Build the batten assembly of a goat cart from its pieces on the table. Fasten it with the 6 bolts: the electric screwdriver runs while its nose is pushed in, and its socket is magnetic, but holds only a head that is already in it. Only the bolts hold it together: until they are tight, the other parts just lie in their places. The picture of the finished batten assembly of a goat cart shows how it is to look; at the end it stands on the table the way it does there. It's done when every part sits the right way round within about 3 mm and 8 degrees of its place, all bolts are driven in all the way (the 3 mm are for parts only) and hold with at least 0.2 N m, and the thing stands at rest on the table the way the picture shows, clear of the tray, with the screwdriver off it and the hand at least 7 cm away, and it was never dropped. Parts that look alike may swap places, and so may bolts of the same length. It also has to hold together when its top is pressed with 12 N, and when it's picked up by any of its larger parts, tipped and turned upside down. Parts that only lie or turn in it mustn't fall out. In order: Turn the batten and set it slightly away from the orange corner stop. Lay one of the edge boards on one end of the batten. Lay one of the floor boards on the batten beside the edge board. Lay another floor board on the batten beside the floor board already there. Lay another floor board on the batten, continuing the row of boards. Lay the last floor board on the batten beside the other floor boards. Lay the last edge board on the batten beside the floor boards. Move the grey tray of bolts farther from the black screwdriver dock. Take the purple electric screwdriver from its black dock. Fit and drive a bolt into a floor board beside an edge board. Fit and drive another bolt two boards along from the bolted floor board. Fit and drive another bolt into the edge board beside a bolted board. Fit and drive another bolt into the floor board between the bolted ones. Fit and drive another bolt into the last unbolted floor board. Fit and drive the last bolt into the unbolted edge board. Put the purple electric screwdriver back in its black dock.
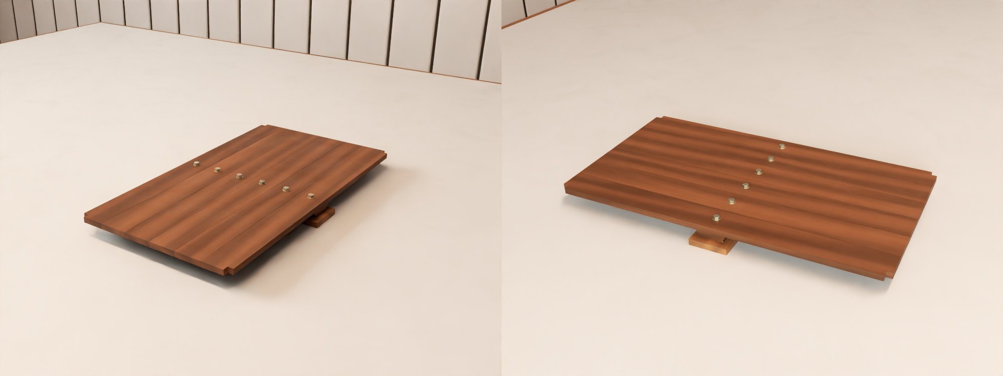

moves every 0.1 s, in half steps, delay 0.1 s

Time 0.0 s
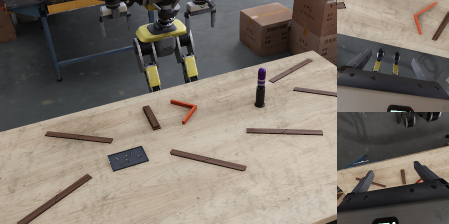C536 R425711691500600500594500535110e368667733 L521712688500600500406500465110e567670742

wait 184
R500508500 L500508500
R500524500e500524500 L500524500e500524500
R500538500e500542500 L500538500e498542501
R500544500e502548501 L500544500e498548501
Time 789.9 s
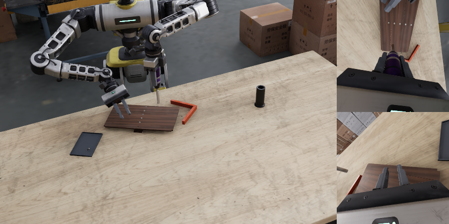C536 R432773611535551422411544488019e343726654 L471735618500600500534500594033e527674663

R457502464526578450500e516532504 L504496499
R460500465523578448500
R464500464521578449500 L502498499
R462502467519580447503 L502498501
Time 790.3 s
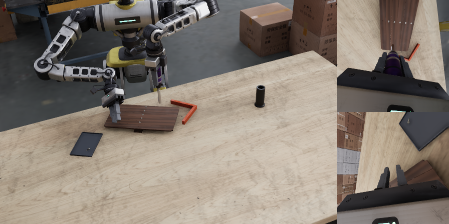C536 R422773603509559420445570545019e347734655 L472734617501600500534500594033e527674663

R463502469515580448500
R463504471513580449494
R463504471513582449500
R463502471511582449500e529516499
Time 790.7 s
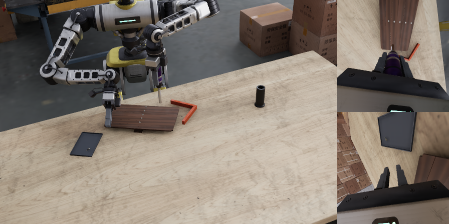C536 R414774597487570429512572568016e353741656 L472734617501600500534500594033e528674663

R465500470510582452500
R466500472508582454500
R466502472508584454500
R467502469509586456497
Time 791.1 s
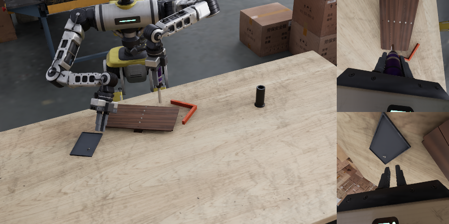C536 R406775590475582448574550544016e360744655 L472734617501600500534500594033e528674663

R469504471511586458507
R471502470512586460500
R471500470513586463500
R472500472514584465500
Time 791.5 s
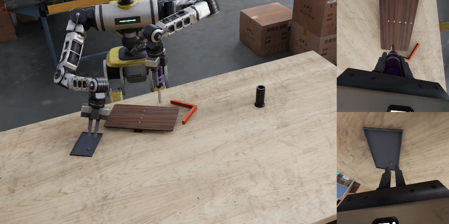C536 R399775583478594473597520487013e369743652 L472734617501600500534500594033e528674663

R476504473514580467500
R479514477513570472503
R485526483509552479500
R491536488505534486495
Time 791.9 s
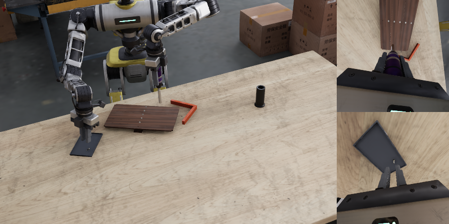C536 R394778578491599493578503437016e375737648 L472734617501600500534500594033e528674663

R498536492500516494500
R501530496
R500518500
hold
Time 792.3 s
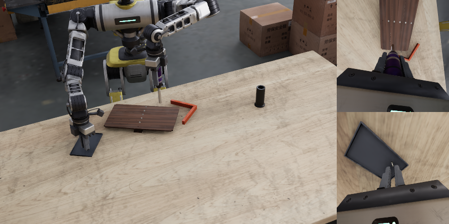C536 R394785577495600496570500429011e376738648 L472734617501600500534500594033e528674663

hold
hold
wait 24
R500502500
R500506500
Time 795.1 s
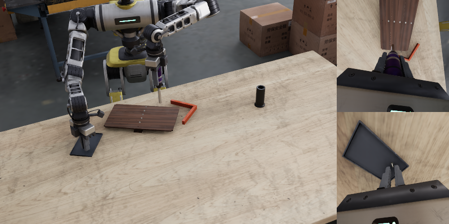C536 R393785577495600495570500429011e376738648 L472734617501600500534500594033e528674663

R500510500
R500510500
R500510500
R500510500
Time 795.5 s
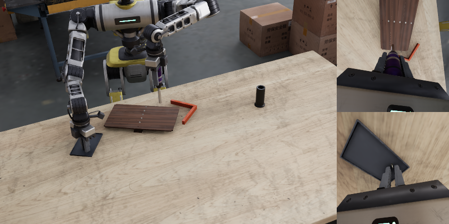C536 R393787577495600495570500429011e377739649 L472734617501600500534500594033e528674663

hold
hold
R501504502500500500497
R501504502500500500505
hold
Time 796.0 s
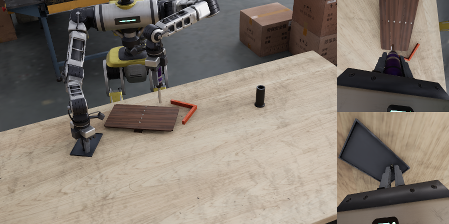C536 R393788577495600495570500429007e377739649 L472734618501600500534500594033e528674663

hold
hold
R500504500500500500494
hold
hold
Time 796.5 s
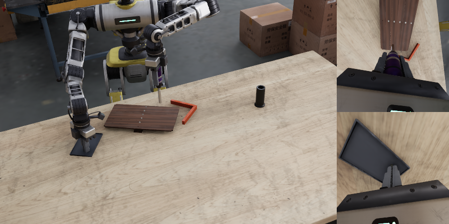C536 R393788577495600495570500429002e377739649 L472734618501600500534500594033e528674663

hold
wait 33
R500502500
R500492500 L486500495
R500478500e491492496 L470504489
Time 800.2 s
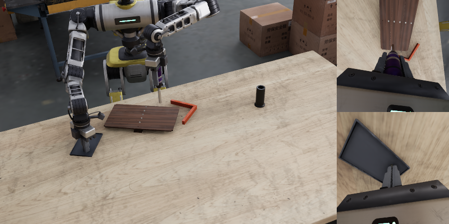C536 R394787577495600495570500429002e377739649 L471734617500600500534500594033e527674662

R498454501 L447510479
R498434501 L430514471
R498416501 L421516469e425508466
R499404502501498502500 L421512469
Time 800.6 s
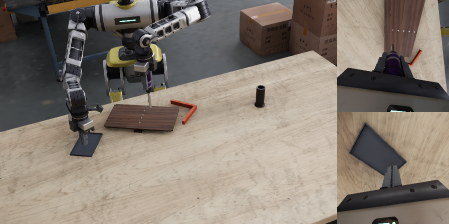C536 R393774577495600495570500429002e374735647 L457738612501600500534499594033e513676656

R500408516494480516500 L440508479
R505426534484458533500e470504504 L466504488
R507452550477442545500e437506513 L484502494
R510474561475432554500e421496515 L491500496
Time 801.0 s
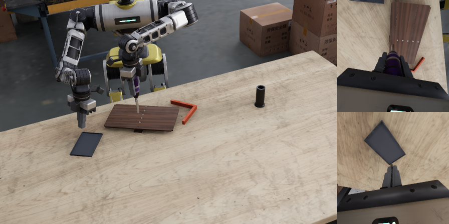C536 R394757583477595479586510450002e367733647 L448739608501600500534500594033e504678653

R514490567479426560500e429486513
R519494563479426561500e446476506 L498498499
R524494558482426563500e460464498
R527494553485426566500e477452490 L498498501
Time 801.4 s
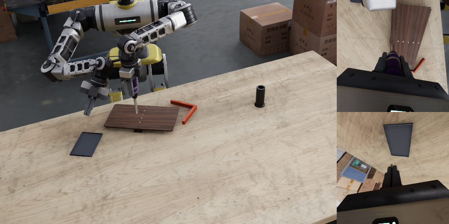C536 R398754597458572445587548496002e354728649 L447739608500600500534500594033e503678652

R529494546488430572500e493438481
R530494542489432573500e512430474
R535494538489434573500e530422471 Le498496501
R536494536491438575500e546420471
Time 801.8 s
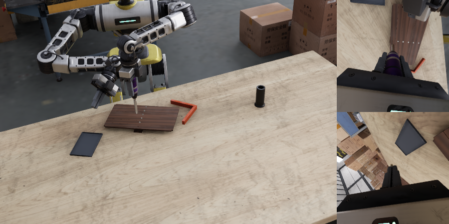C536 R405753607463542417541587526002e356713644 L447739608501600500534500594033e503678653

R538492533492440577500e560424476
R539494531490440579500
R544494525490442579500e563446487
R547498523491444581500
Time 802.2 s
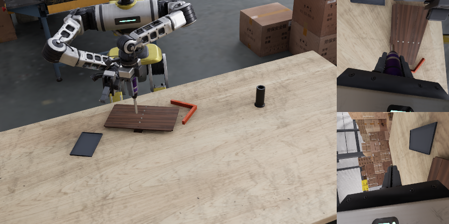C536 R414751613487519403472593522002e369699639 L447739608501600500534500594033e503677652

R551498520488444580500e545462498
R552500515486442580500e507484502
R555498510484442579500e478490504
R558498507483442577500e464484505
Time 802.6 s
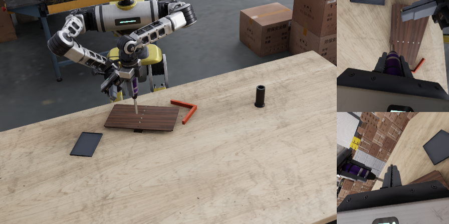C536 R426750616522512403420559489002e373693639 L447739608500600500534500594033e503678653

R559508505483440577500e456484508
R557520503482440573500e451488509
R542550503484452558500e460524505
R529578500489470538500e469566502
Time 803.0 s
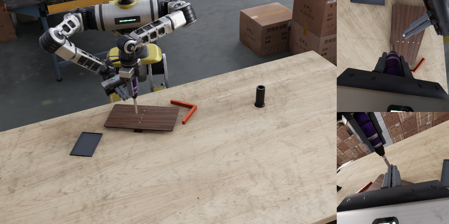C536 R438756617552520417415509448002e364693641 L447739608501600500534500594033e503677652

R521584492495484520500e478584502
R518574481e481584507 Le500500500
R518542473e486560508
R517518471e489534507
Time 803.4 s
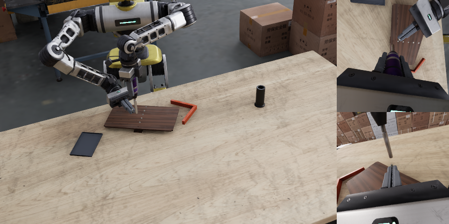C536 R443770614556523420418500442002e361710642 L447739608500600500534500594033e503678653

R514508476e491522506
R508500485e491514505
R503500495
hold
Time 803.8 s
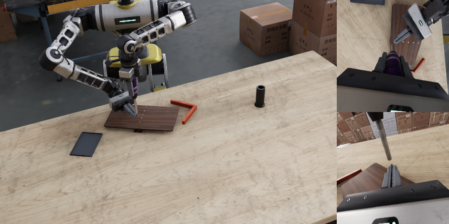C536 R445772610556523420418500443002e359713643 L447740608501600500534500594033e503678653

hold
hold
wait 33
R502498499
R507496496e497506503
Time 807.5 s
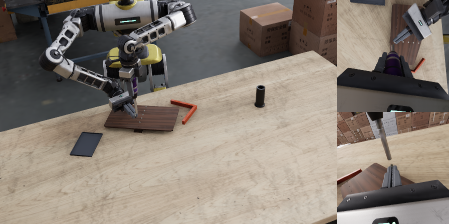C536 R445771610556523420418500443002e359713642 L447739608501600500534500594033e503678653

R508494492
R508496492e495508503
R508494492e493512504
R505494495
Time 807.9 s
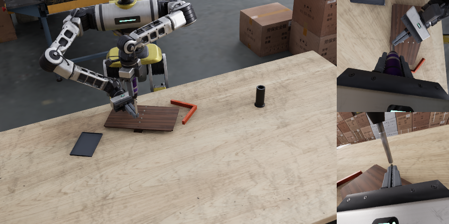C536 R447770608556523420418500443002e358715643 L447739608501600500534500594033e503678652

R501494498e491508505
R502494499e488512507
R500496500
R500496500
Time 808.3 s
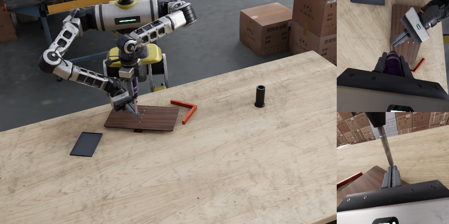C536 R447769608556523420418500443002e357717644 L447739608500600500534500594033e503677652

hold
R499494498
R501496498
hold
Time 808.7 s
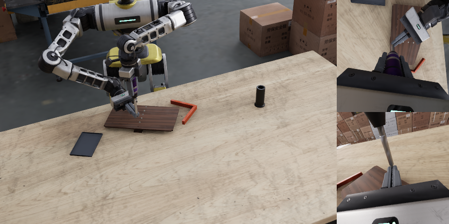C536 R447769608556523420418500443002e356716644 L447739608500600500534500594033e503677653

R502498501
R501498504
R499498504
R499498502
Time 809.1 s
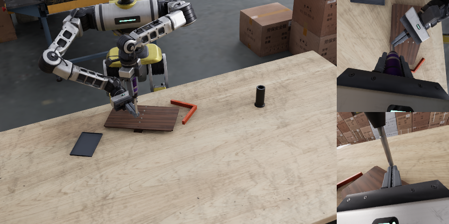C536 R447769608556523420418500443002e357716644 L447739608501600500534499594033e503677652

R498498499
hold
R499498498
R501498498
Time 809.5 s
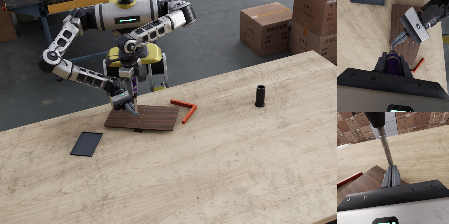C536 R447769608556523420418500442002e356716644 L447739608500600500534500594033e503677652

hold
R502498501
R503498503
R501498504
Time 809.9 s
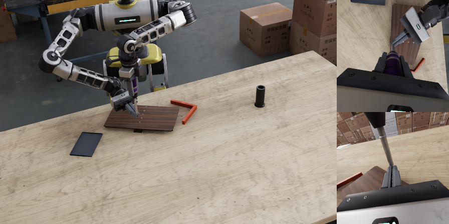C536 R447769608556523420418500443002e357716644 L447739608501600500534500594033e503677653

R499498504
R498498501
R498498499
hold
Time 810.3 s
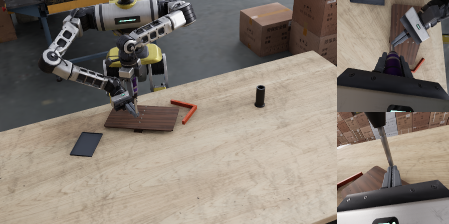C536 R447769608556523420418500443002e356716644 L447739608501600500534499594033e503677652

hold
hold
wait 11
L500502500500494500500
L500500500500484500500
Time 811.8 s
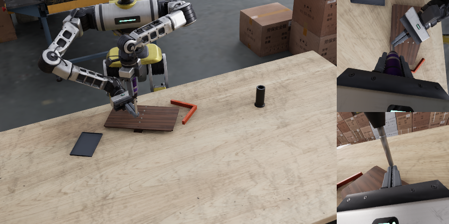C536 R447769608556523420418500443002e356716644 L447739608500600500534500594033e503677653

L500500500499478498500
L500500500499474498500
L500500500500470500500
R500498500 L502500499500470500500
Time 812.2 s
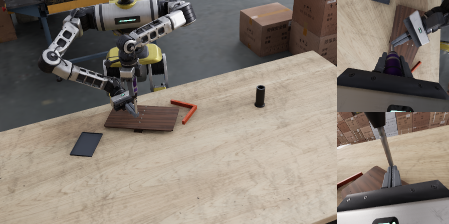C536 R447769608556523420418500443001e356716644 L447739608501600500516500599033e503677653

L500500500500474500500
L500502500500478500500
L501502502499486498500
hold
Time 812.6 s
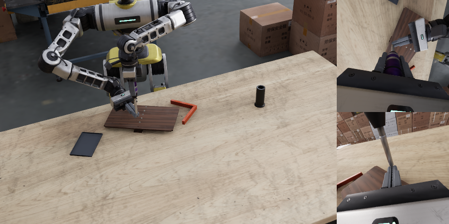C536 R447769608556523420418500443001e356716644 L447739608500600500497500600033e503677653

hold
hold
L500500500500500500500
hold
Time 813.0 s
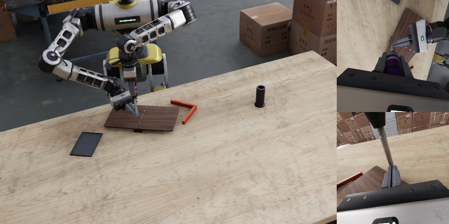C536 R447769608556523420418500443002e356716644 L447739608500600500497500600033e503677653

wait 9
L500500500500508500500
L500500500500516500500
L500500500500522500500e499498502
L502500499500528500500
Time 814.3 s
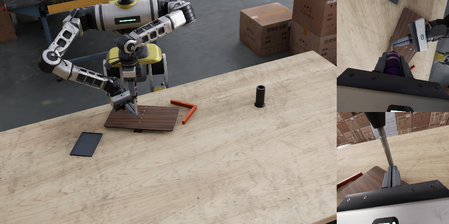C536 R447769608556523420418500443002e356717644 L447739608500600500505500600033e503677653

L500498500500530500500
L500500500500528500500
L500500500500526500500
L500498500500522500500
